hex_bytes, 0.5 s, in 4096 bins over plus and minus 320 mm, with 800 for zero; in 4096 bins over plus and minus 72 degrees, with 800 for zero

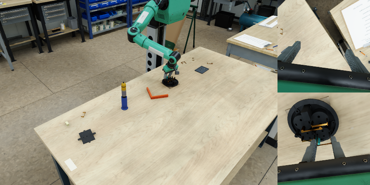R 229 892 1449, -13 94 31, -86 5 -50, 35. L 875 522 1990, 0 100 0, 100 0 -2, 110. Base. Camera 960, 0 59 81, 100 0 0

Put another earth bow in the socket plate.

8037FE80D7CC7FD813C32800800800800800800000800800800
